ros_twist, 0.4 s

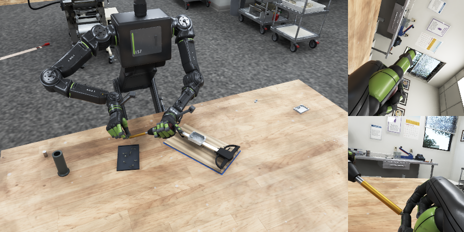R 546 -235 109, 71 25 -66, 67 -51 53, 0, tips 18 41 106, 19 53 107, 6 45 63, -10 43 56, -22 42 51. L 653 -124 253, 30 -55 78, -89 13 44, 0, tips 68 -94 80, 22 -37 72, 5 -31 65, -11 -29 64, -29 -43 74. Base. Camera 1404 -378 907, -73 30 -62, 37 93 1

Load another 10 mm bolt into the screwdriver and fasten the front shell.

right_twist: {linear: {x: 0.002, y: -0.002, z: 0.002}, angular: {x: 0.00, y: 0.00, z: 0.00}}
right_gripper: {position: 0.000}
right_thumb: {thumb_x: 0.000, thumb_y: 0.000, thumb_z: 0.000}
right_index: {index_x: 0.000, index_y: 0.000, index_z: 0.000}
right_middle: {middle_x: 0.000, middle_y: 0.000, middle_z: 0.000}
right_ring: {ring_x: 0.000, ring_y: 0.000, ring_z: 0.000}
right_little: {little_x: 0.000, little_y: 0.000, little_z: 0.000}
left_twist: {linear: {x: 0.000, y: 0.000, z: 0.000}, angular: {x: 0.00, y: 0.00, z: 0.00}}
left_gripper: {position: 0.000}
left_thumb: {thumb_x: 0.000, thumb_y: 0.000, thumb_z: 0.000}
left_index: {index_x: 0.000, index_y: 0.000, index_z: 0.000}
left_middle: {middle_x: 0.000, middle_y: 0.000, middle_z: 0.000}
left_ring: {ring_x: 0.000, ring_y: 0.000, ring_z: 0.000}
left_little: {little_x: 0.000, little_y: 0.000, little_z: 0.000}
cmd_vel: {linear: {x: 0.000, y: 0.000}, angular: {z: 0.000}}
